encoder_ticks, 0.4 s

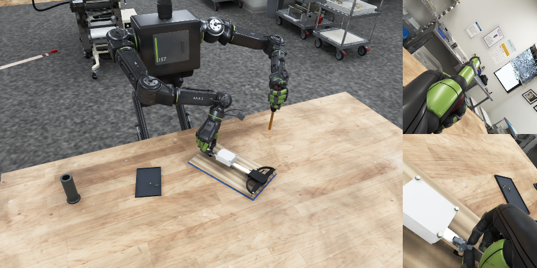R joints 76 -5 -99 72 53 -106 135, 490 26 26, 0 -1 -100, 54 -84 1, 1, tips 17 36 107, 18 60 108, 6 43 74, -10 41 65, -21 39 59. L joints 46 69 -56 104 44 13 121, 549 219 293, 25 -96 11, -96 -26 -6, 0, tips 67 -95 79, 21 -45 81, 5 -38 75, -12 -37 74, -29 -51 78. Torso joints 364. Base. Camera 1402 -383 907, -73 30 -62, 37 93 1
2915,1991,923,2863,2654,843,3589,1,17,36,107,18,60,108,6,43,74,-10,41,65,-21,39,59,2572,2837,1408,3235,2545,2198,3430,0,67,-95,79,21,-45,81,5,-38,75,-12,-37,74,-29,-51,78,364,0,0,2048

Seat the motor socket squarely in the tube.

2914,1990,922,2862,2655,844,3588,0,17,37,106,18,55,108,6,43,74,-10,41,65,-21,39,59,2575,2838,1406,3236,2543,2196,3432,0,65,-96,80,22,-45,78,5,-39,72,-12,-38,72,-29,-52,77,363,0,0,2048
